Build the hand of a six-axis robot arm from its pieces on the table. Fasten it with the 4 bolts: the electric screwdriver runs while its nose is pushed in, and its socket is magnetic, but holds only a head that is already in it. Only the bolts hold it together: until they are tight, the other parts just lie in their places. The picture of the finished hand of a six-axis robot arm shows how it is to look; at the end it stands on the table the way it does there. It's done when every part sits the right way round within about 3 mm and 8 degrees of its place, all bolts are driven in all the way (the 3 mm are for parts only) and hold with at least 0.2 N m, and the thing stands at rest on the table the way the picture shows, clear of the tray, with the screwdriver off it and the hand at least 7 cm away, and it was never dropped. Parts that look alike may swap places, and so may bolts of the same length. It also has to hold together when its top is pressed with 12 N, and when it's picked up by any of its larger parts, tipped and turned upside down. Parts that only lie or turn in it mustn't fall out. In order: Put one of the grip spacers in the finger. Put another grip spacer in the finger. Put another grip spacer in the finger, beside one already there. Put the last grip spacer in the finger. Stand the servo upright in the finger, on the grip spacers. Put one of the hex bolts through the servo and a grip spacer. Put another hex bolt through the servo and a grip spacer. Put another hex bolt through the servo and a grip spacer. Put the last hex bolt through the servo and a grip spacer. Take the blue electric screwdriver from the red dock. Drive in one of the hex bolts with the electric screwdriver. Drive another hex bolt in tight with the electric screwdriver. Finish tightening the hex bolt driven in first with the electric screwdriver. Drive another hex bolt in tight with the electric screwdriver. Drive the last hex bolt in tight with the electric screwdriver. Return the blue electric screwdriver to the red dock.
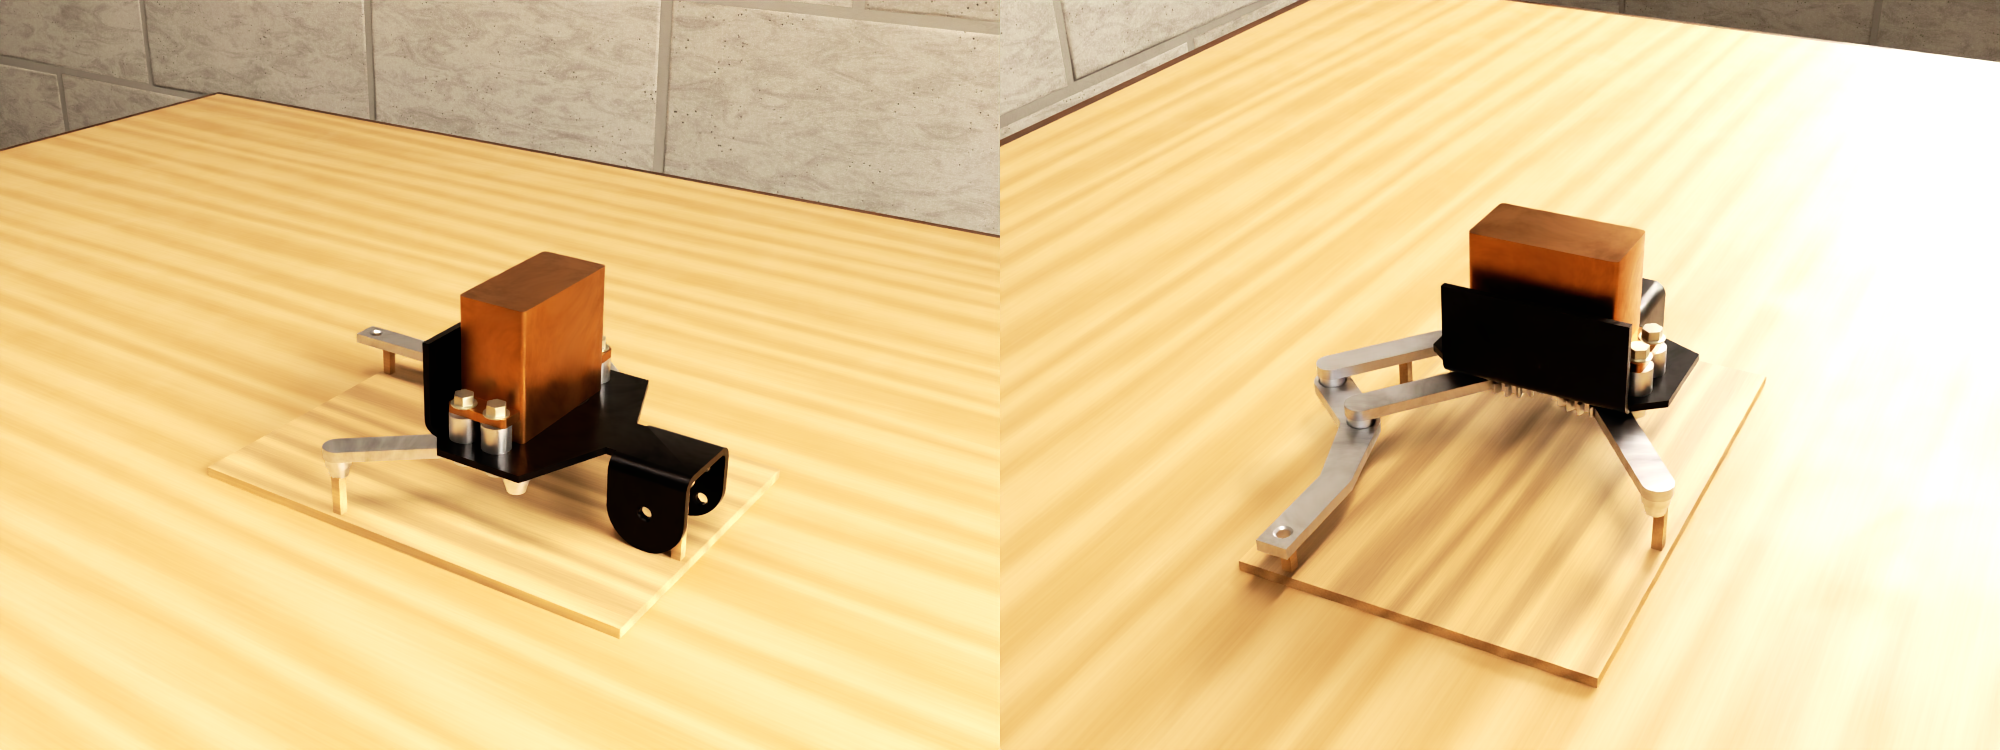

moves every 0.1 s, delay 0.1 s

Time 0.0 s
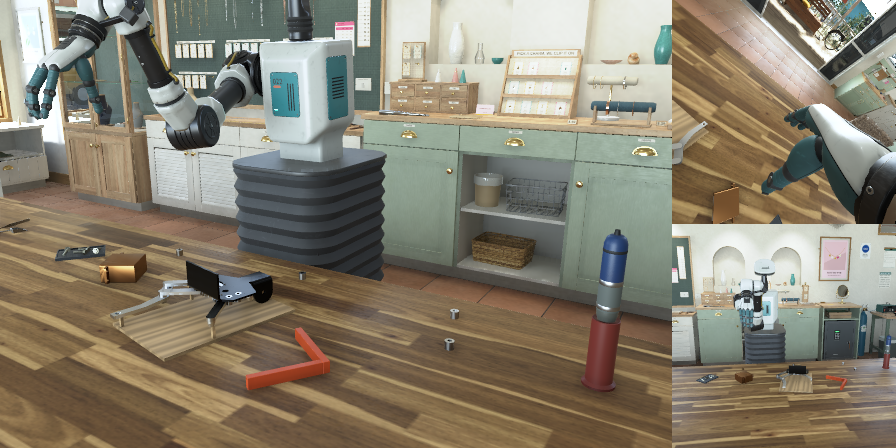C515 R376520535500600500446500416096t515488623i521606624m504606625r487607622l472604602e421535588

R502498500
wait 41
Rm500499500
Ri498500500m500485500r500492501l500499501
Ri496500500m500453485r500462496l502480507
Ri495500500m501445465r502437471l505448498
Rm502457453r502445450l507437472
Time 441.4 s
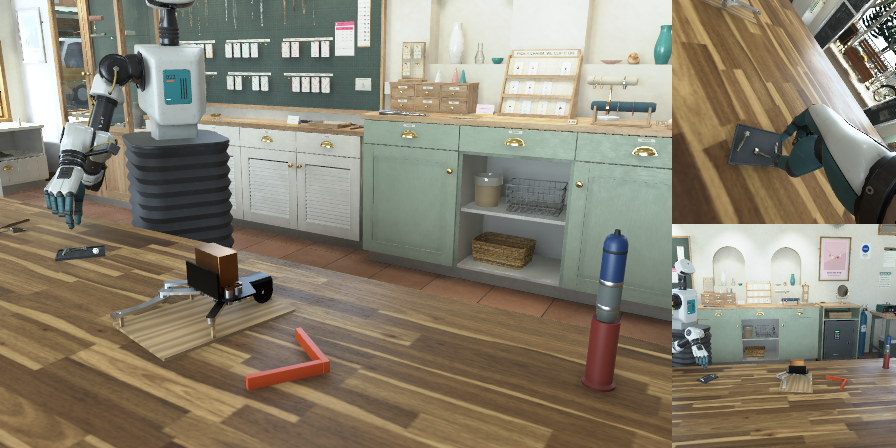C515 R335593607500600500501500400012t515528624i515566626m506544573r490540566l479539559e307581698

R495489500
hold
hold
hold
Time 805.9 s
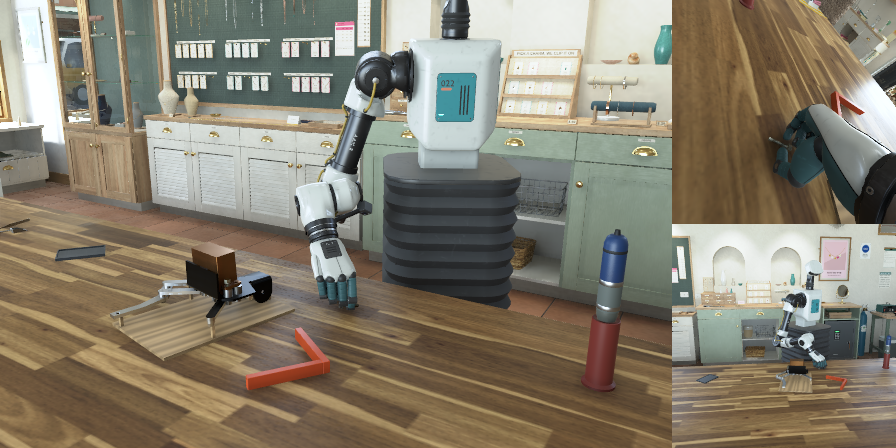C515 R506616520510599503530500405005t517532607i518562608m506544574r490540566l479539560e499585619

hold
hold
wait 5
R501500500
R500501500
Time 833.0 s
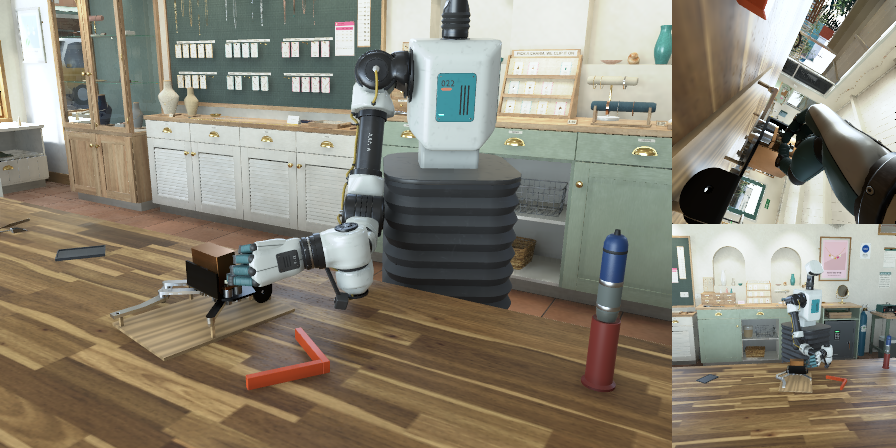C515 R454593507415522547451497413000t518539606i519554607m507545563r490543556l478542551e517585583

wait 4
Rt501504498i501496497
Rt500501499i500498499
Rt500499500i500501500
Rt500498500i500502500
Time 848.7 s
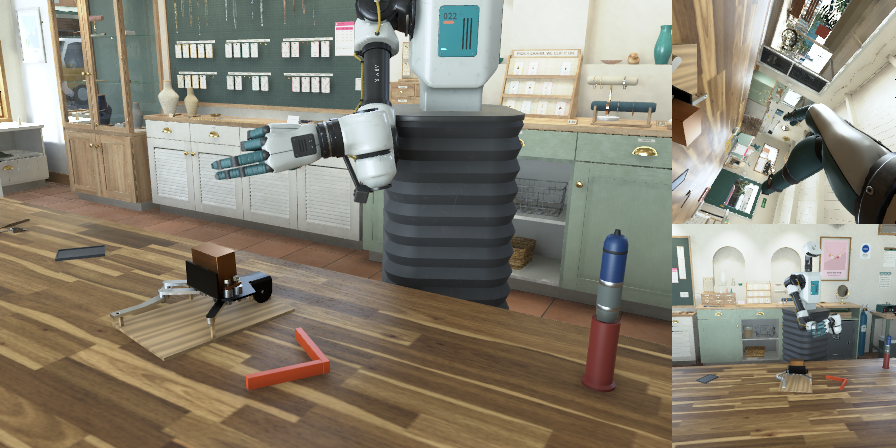C515 R462542500416526547451498413096t515488623i524606624m506606625r490540566l479539560e524544573

R510494481491501486500t500505501i500496501m500495500
R511494479491501484500t500506501i500498500m500499500
R511494478490500483500t500512502i500496501m500496501r500500498l500501499
R511494478490500483500t501523502i499490502m500490501r500500497l500500497
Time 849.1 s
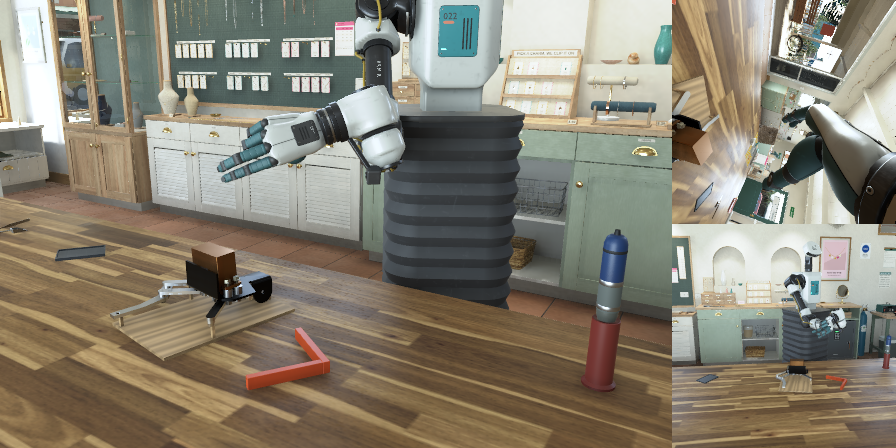C515 R466541491424548543449498414093t515494624i524601625m506602625r490540566l479539560e526538565

R511493479490501484500t501523501i499489502m500488500l501500497
R510493479490501484500t501530498i499484501m500484499r500500497l501500497
R510494479490501483500t501520497i500488500m500488499r500500497l501501497
R510495479489500483500t499484499i501501498m500501500r500500502l500500502
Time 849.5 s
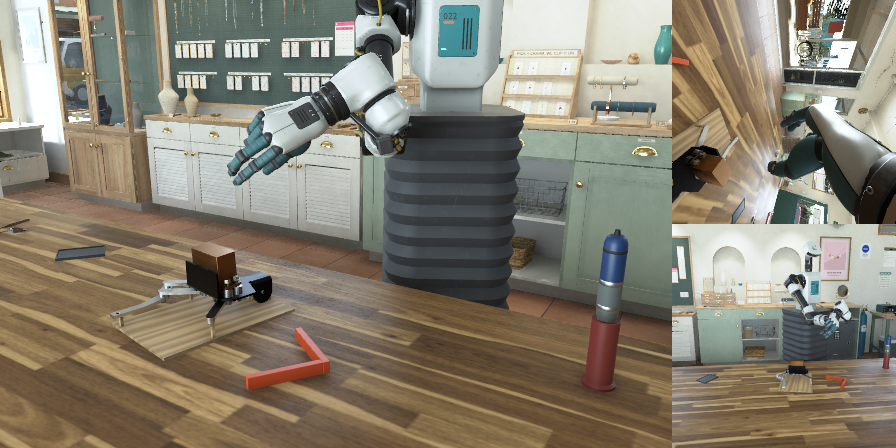C515 R471540481439571536448498415048t516524625i523586627m506587625r490540562l480539556e525531557

R510495480489500484500t499478500i501504498m500503500r500500502l500500502
R510495480490501484500t499476500i501508498m500507500l500499503
R510494480490501483500t500492499i500502499m500501500r500500502l500500502
R510495479490500483500i500501500
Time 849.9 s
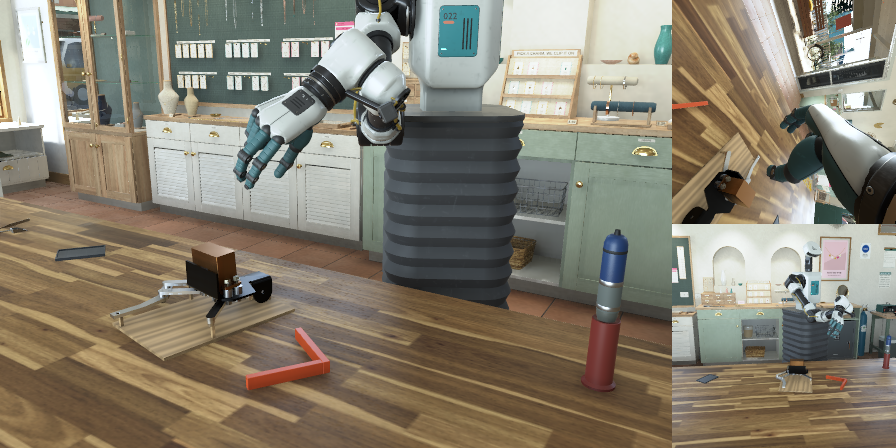C515 R476540472458588525446498416070t515505625i524589625m506590625r490540564l479539558e523526552

R510495479490500484500t500502500i500498500
R509495479490501484500t500508500i500495500m500496500
R508495480490501484500t500516499i500492500m500492499r500500498l500500498
R508497482490501485500t501527497i499486500m500486498r500500497
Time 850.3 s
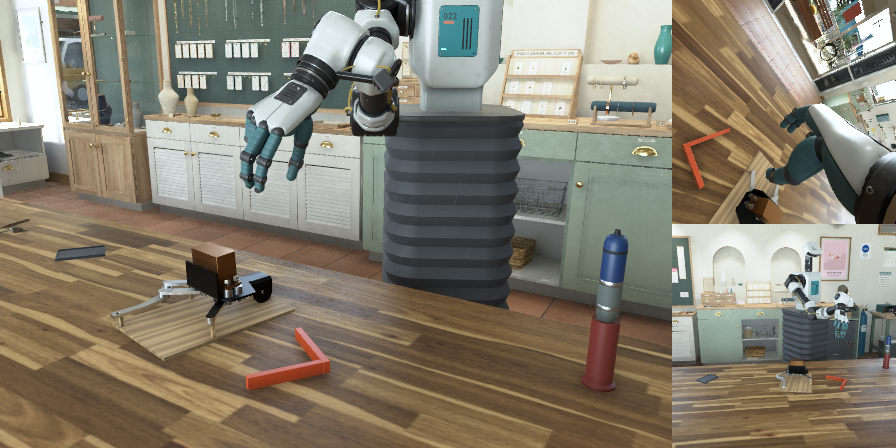C515 R480539462481597512445500416064t515508624i524586625m506587625r490540565l479539559e520521548

R507497484491500487500t502531494i499483499m500483497l500500497
R507498488494500490500t500490501i500503500m500503501r500500502l500500502
R505497491496500493500r500500502l500500502
hold
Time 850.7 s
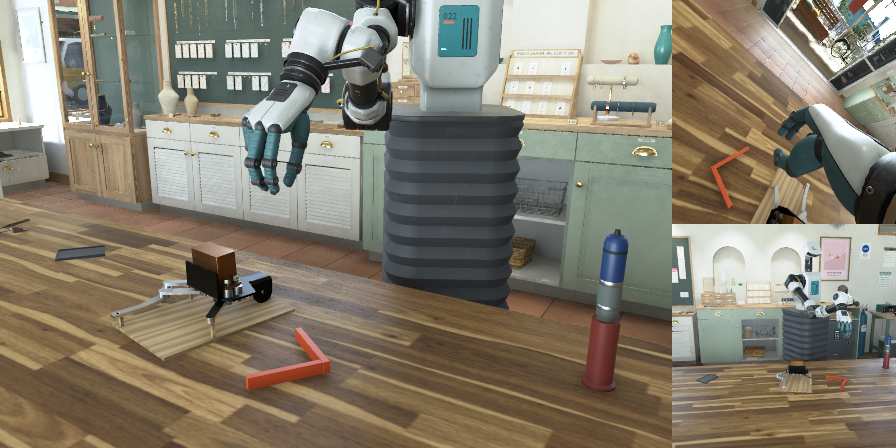C515 R483539455498600502445500417036t516526623i523577625m506577624r490540564l479539558e517519547

R501498500499500499500r500500501l500500501
hold
hold
hold
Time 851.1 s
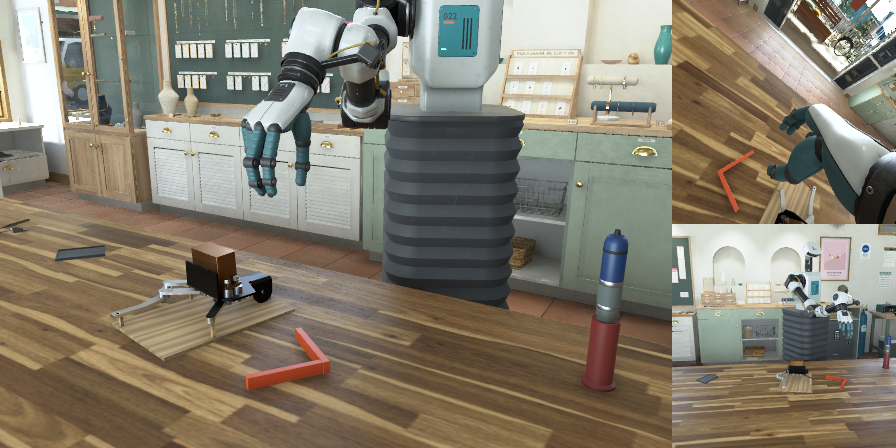C515 R484539454500600500445500417060t515510625i523584625m506584625r490540566l479539560e517519547

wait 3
B499501503
B497504513
B495509527
B492513541
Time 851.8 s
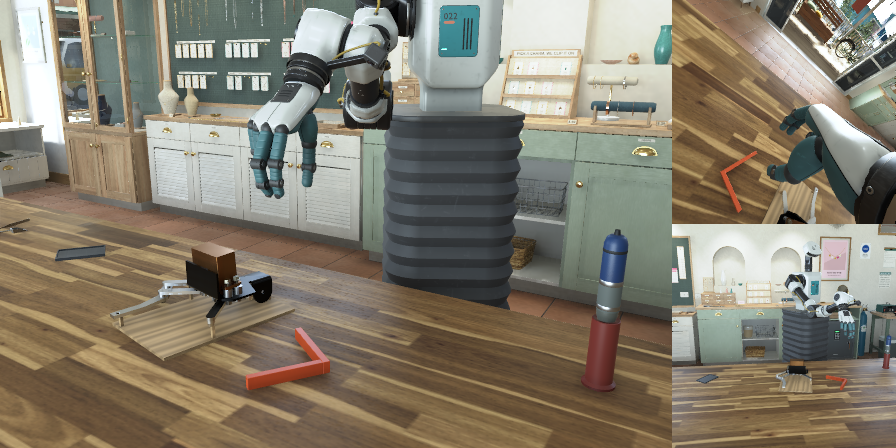C515 R491539452501600500448501415060t515510625i523584625m506584625r490540566l479539560e521519546

B489517553
B486520564
B485522571
B484523575
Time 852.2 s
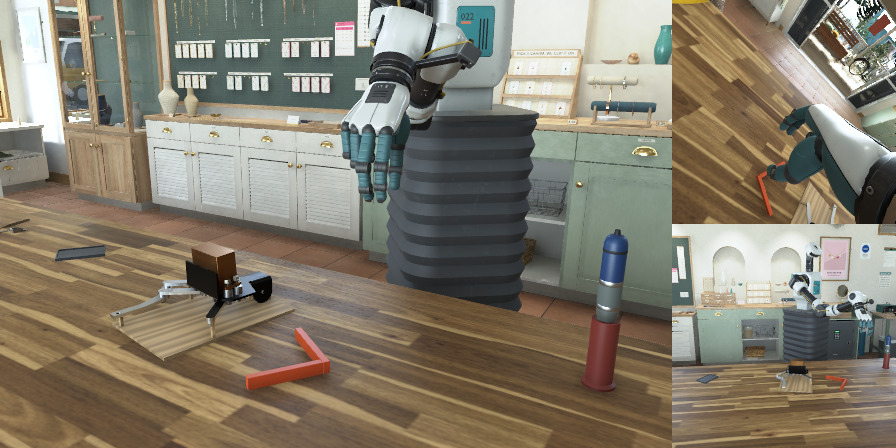C515 R530539446500600500464500407060t515510625i523584625m506584625r490540566l479539560e543519543

B484523575
B484523574
B485522569
B487519562
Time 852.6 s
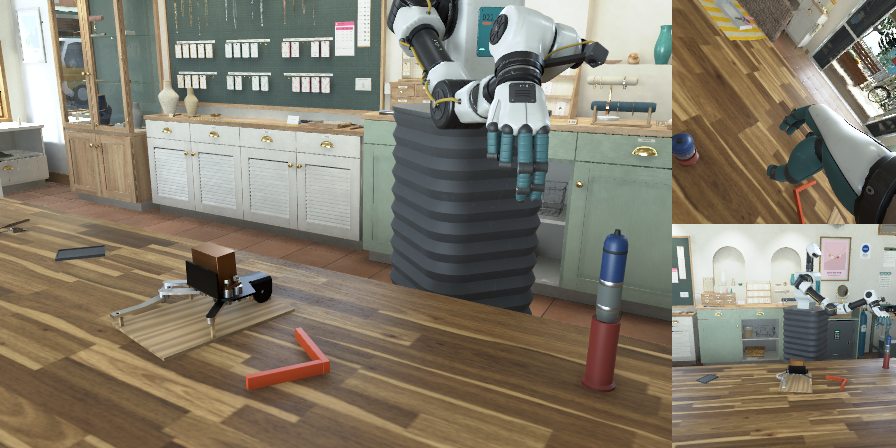C515 R576539447500600500485501401060t515510625i523584625m506584625r490540566l479539560e568519545

B490516551
B492512538
B495508523
hold
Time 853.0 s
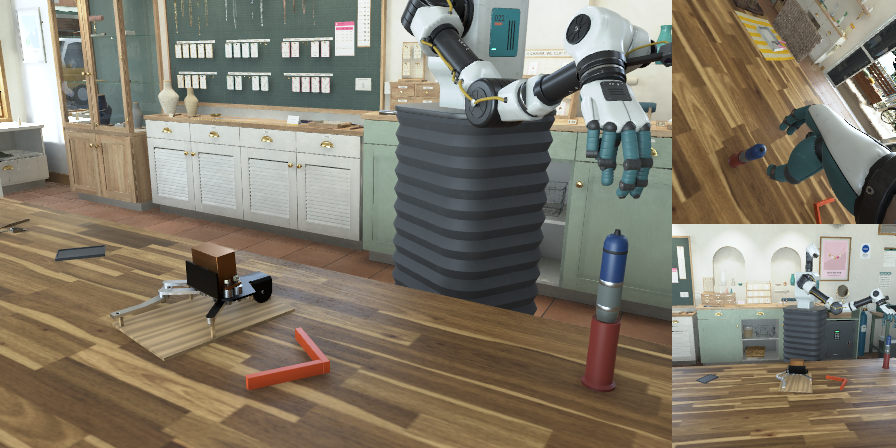C515 R602539453500600500496500400060t515510625i523584625m506584625r490540566l479539560e581519548

hold
hold
hold
R502497503
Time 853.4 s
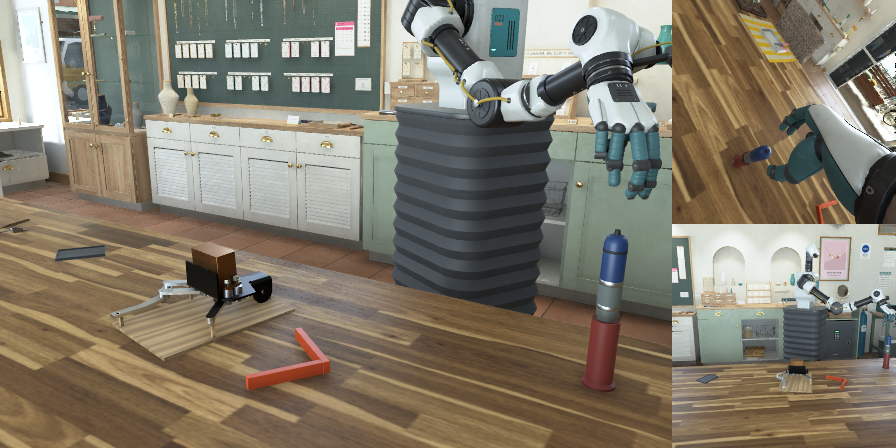C515 R602539452500600501497501400060t515510625i523584625m506584625r490540566l479539560e582519548

hold
hold
hold
hold
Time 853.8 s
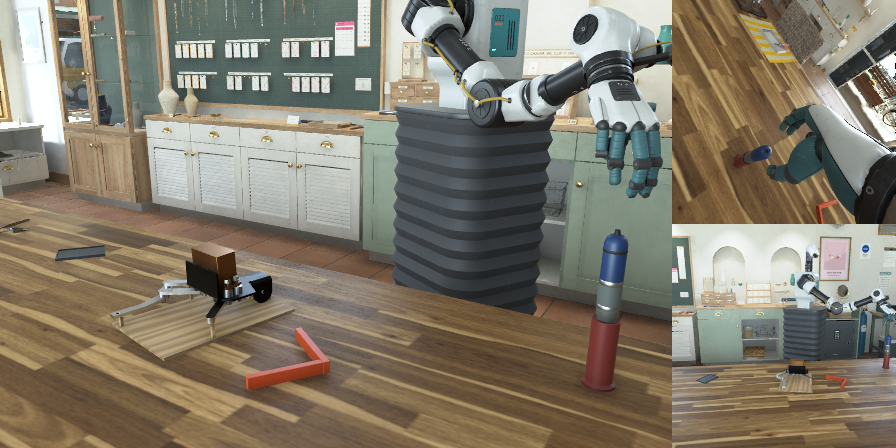C515 R602539453500600500497500400060t515510625i523584625m506584625r490540566l479539560e582519548

hold
hold
hold
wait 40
R500502501
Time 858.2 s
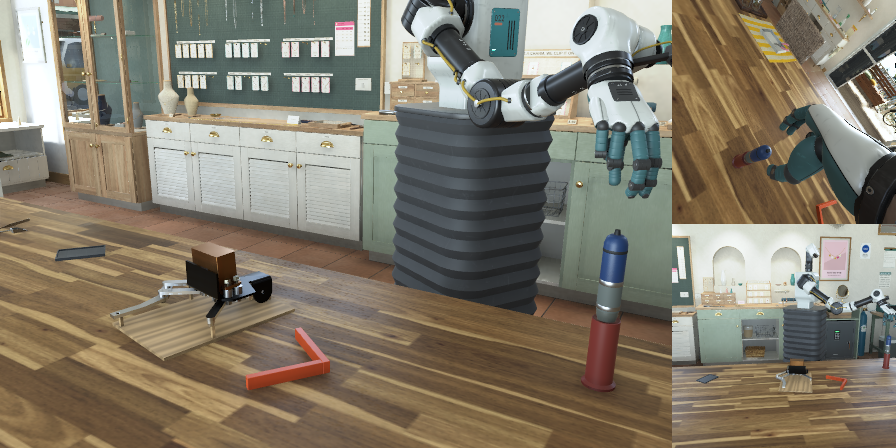C515 R602539452500600500497500400060t515510625i523584625m506584625r490540566l479539560e582519548

R499511498
R497520496
R496525496
R497525497
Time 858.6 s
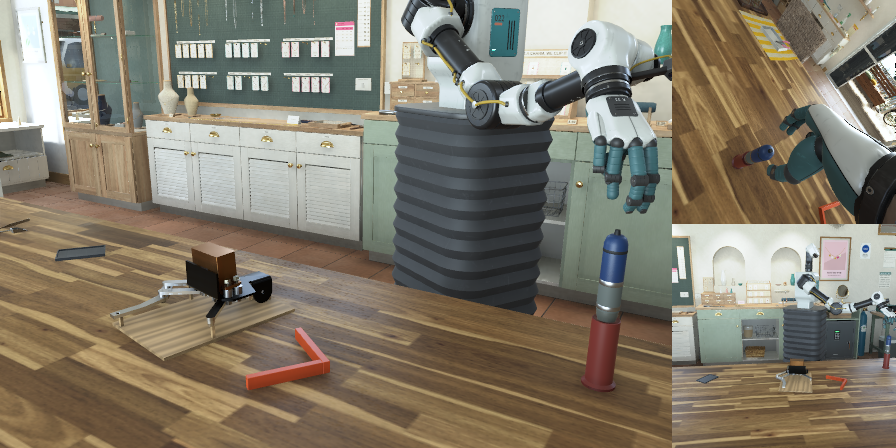C515 R601547451500600501497501400060t515510625i523584625m506584625r490540566l479539560e580520549

R498523500
R500520502
R501521502
R501521502
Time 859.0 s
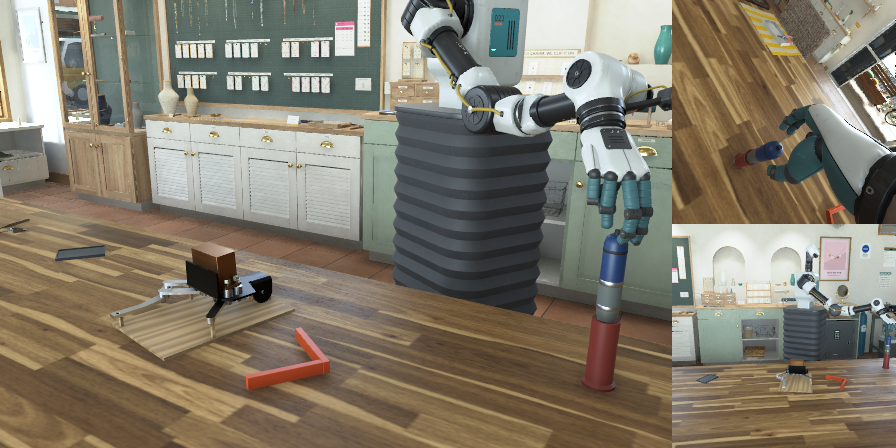C515 R600557450500600500497500400060t515510625i523584625m506584625r490540566l479539560e579522550

R500523502
R500521502
R500517502
R501511502
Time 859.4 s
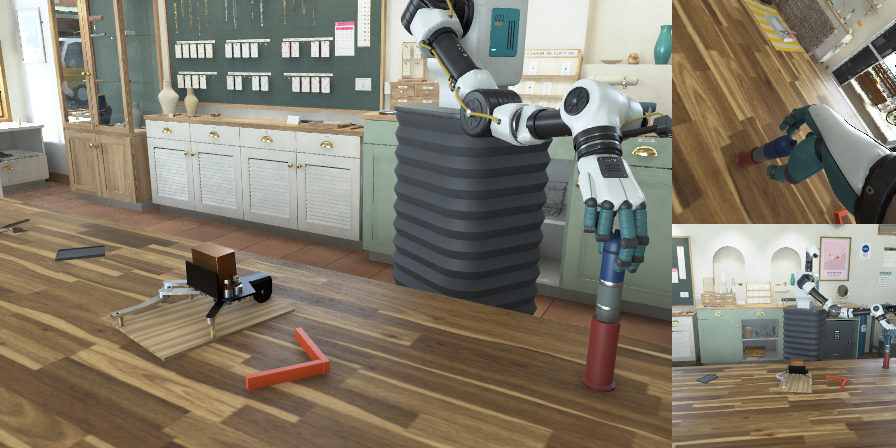C515 R600566450500600501497501400060t515510625i523584625m506584625r490540566l479539560e579524551

R501504502
hold
hold
hold
R500498501
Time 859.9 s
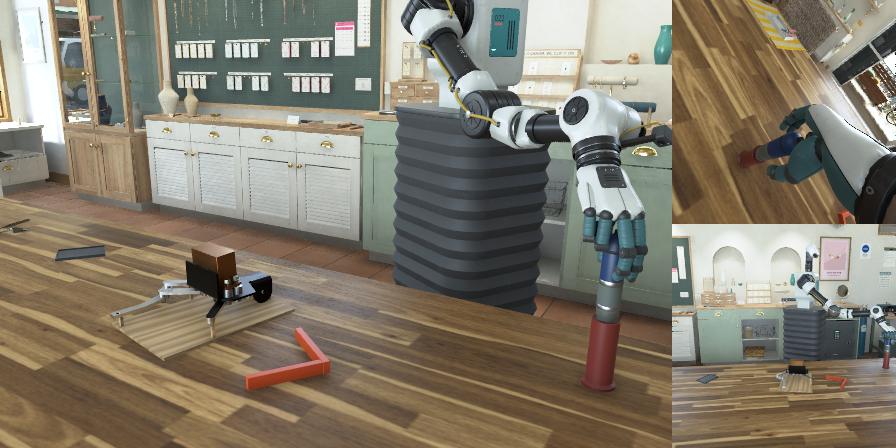C515 R600568450500600500497500400060t515510625i523584625m506584625r490540566l479539560e579524552

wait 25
R502498501
hold
hold
hold
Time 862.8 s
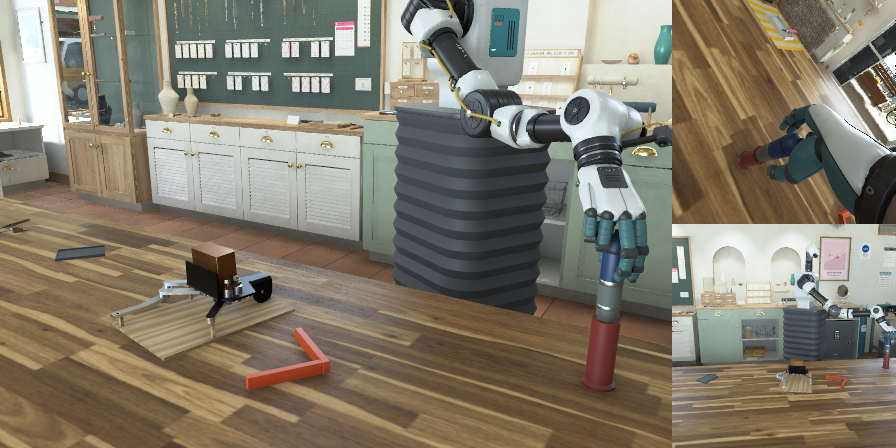C515 R601568450500600500497500400060t515510625i523584625m506584625r490540566l479539560e579524552

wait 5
Rt500506500i500495500m500495500
hold
Ri500495500m500495500
Rt500504500i500495500m500495500
Rt500504500i500495500m500495500
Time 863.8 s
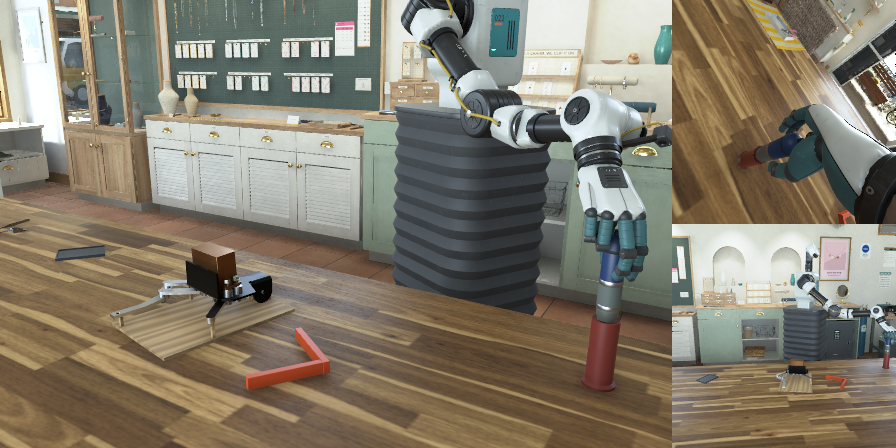C515 R601568450500600500497500400048t515515625i523578625m506578625r490540566l479539560e579524552

Ri500495500m500495500
Rt500504500i500495500m500495500
Rt500505500i500495500m500495500
Ri500495500m500495500
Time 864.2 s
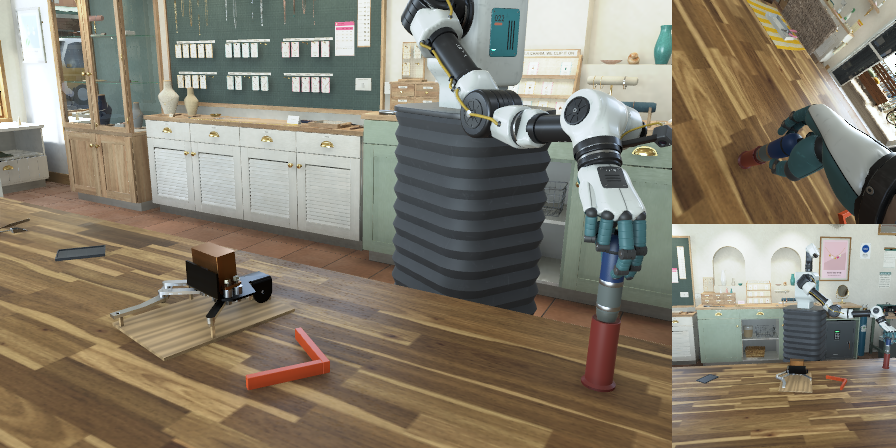C515 R601568450500600500497500400037t516520625i523572625m506572625r490540566l479539560e579524552

Rt499505500i500495500m500495500
Rt499505500i500495500m500495500
Rt500505500i500495500m500495500
Rt500501500i500495500m500499500
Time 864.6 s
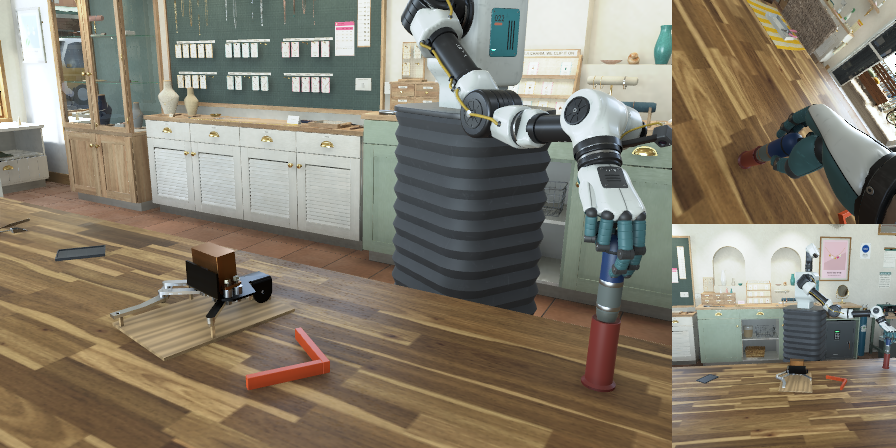C515 R601568450500600500497500400028t515524625i523566625m506567626r490540566l479539560e579524552

Rt500504499i500499500m500499499
Rt501516496i499495498m500494497r500501499l500500499
Rt502527492i499490497m500489496r500500497l500500497
Rt503532488i498486495m500485494
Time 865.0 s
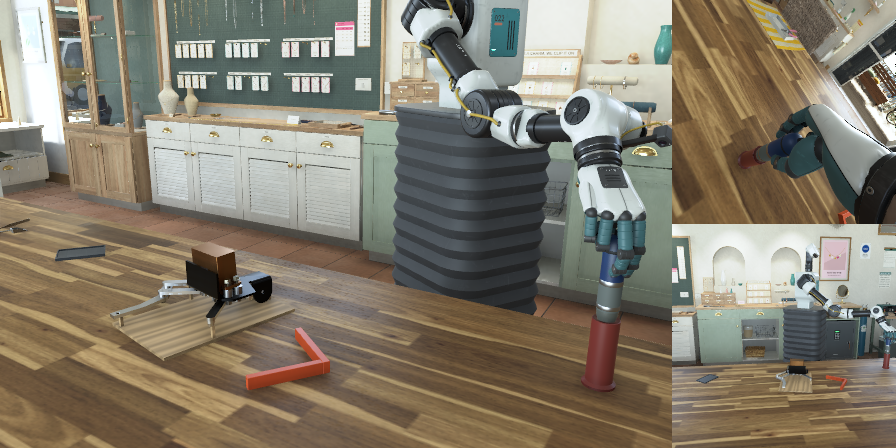C515 R601568450500600500497500400025t515526625i524565625m506567625r490540565l479539559e579524552

Rt503530489r500500497l501500497
Ri498485495m499484494r500500497l501501497
hold
Rr500500497l500500498
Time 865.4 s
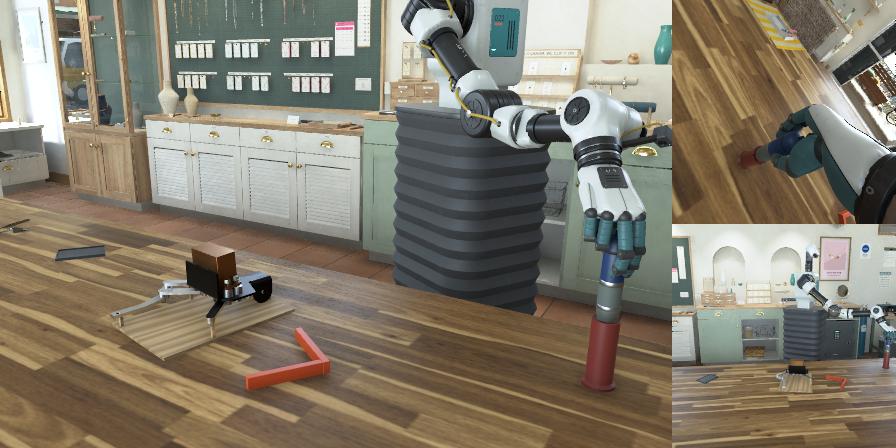C515 R601568450500600500497500400023t515527624i525565625m506567625r491540561l480540555e579524552

Ri497485495r500500497l500500498
Rl500500498
Rr499501498l500501498
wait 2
Rr500501499l500501499
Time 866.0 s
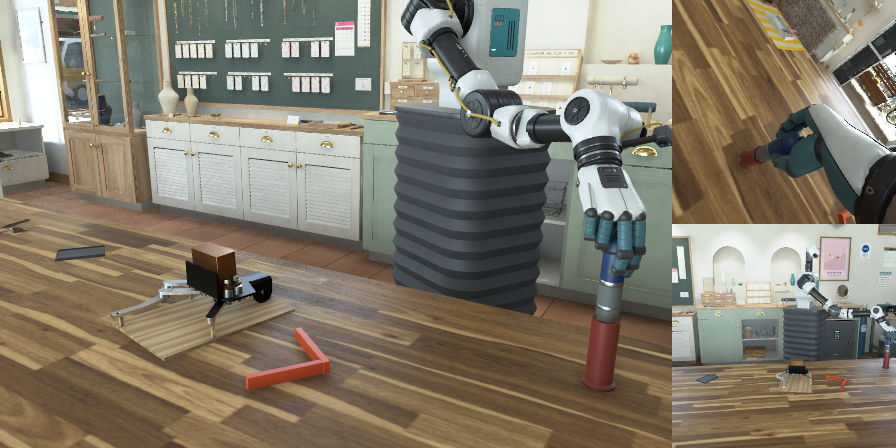C515 R601568450500600500497500400024t515527624i524565625m506567625r490542556l478541551e579524552

hold
Rr500501499
Rr500501499l500501499
hold
Rt502529489r500501499
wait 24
Ri497484495
hold
hold
hold
hold
hold
hold
hold
hold
hold
hold
hold
hold
R501496501
R501491501
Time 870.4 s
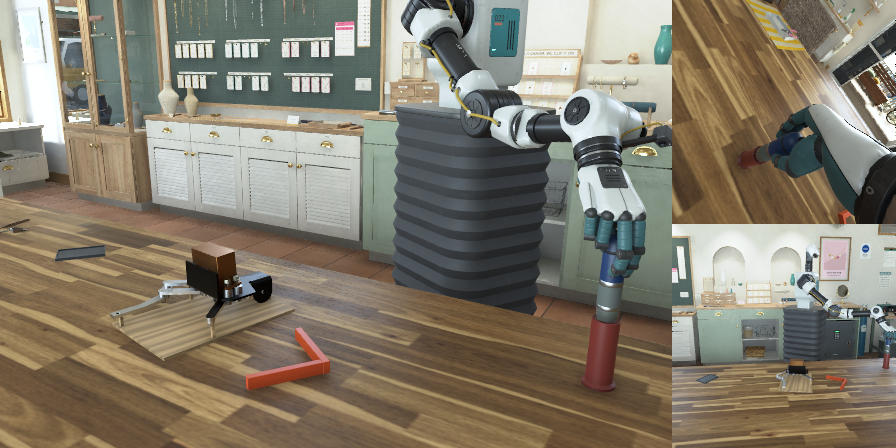C515 R601568450500600501497501400024t515527624i523565625m505567625r490543556l478542550e579524551

R501484501
R501476502
R500470502
R501466502i498484494
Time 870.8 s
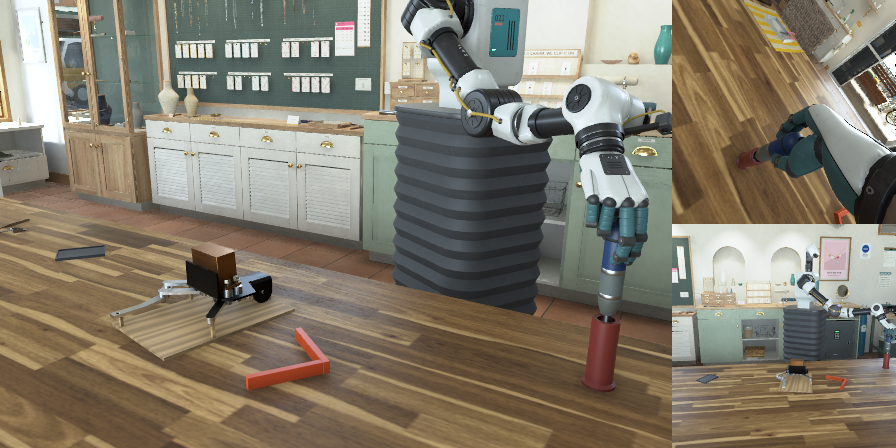C515 R601560450500600500497500400024t515527624i523565625m505567625r490543556l478542550e579523551

R501464502
R501465502
R501464502
R501464502t502529489
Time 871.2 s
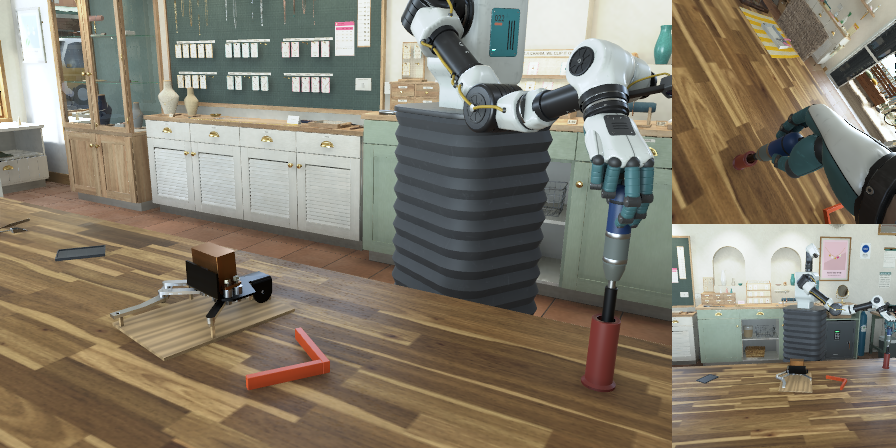C515 R601546450500600500497500400024t515527624i523565625m505566625r490543556l478542550e580520549

R500465502500499500500
R498468502500497500500
R495474502500493500500
R492480503500488500500i498485495
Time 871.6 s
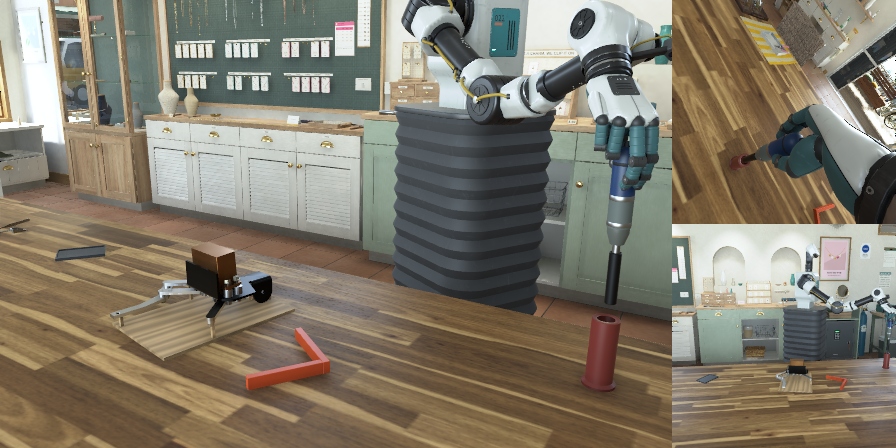C515 R600534451501600500502500400024t514527624i523564625m505566625r490543556l478542550e580516546

R488486505500483500500
R488488505500480500500
R489488505500480500500
R489487505500480500500
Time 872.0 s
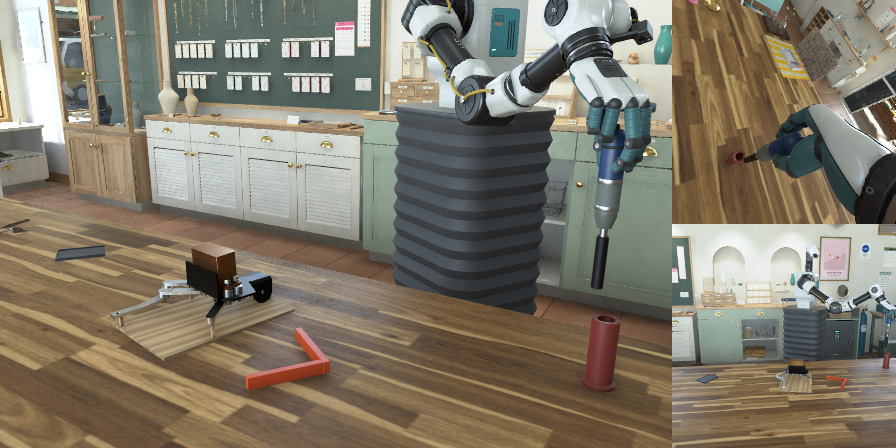C515 R595530452500600501528500404023t514527624i524564625m505566625r490543556l478542550e573517544

R489489506500480500500
R489489507500480500500m500484493
R489489507500481500500
R490488505500482500500t504529489
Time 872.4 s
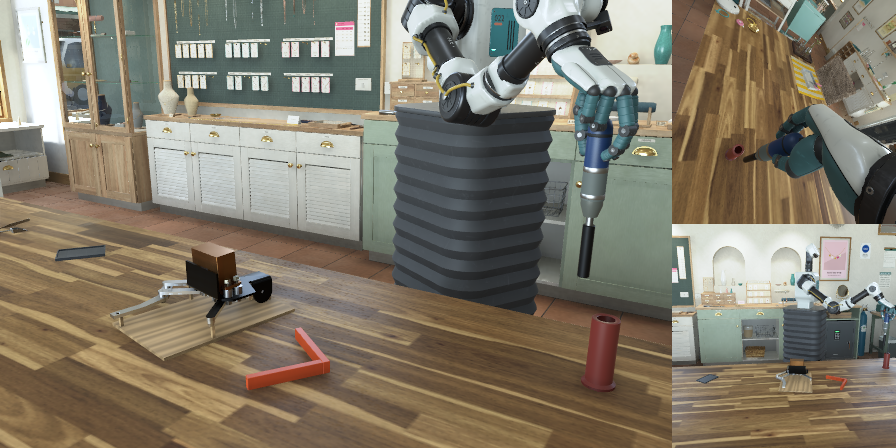C515 R590527454500600501554501416023t514527624i524564625m505566625r490543556l478542550e564516541

R492489504500485499500
R494491503500489499500
R497494503500494500500
R499495503500497500500
